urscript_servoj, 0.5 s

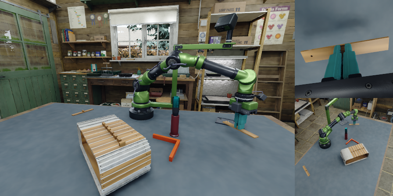R joints -47 55 36 61 -53 83 118, 233 511 82, -2 4 -100, 88 47 0, 7. Camera 864 198 366, -95 -17 -26, -18 98 0
servoj([-0.8267, 0.9686, 0.6227, 1.0654, -0.9217, 1.4487, 2.0550])
rq_move(237)

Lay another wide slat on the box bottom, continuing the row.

servoj([-0.5233, 0.6844, 0.6476, 1.4311, -0.7521, 1.3054, 2.2537])
rq_move(255)
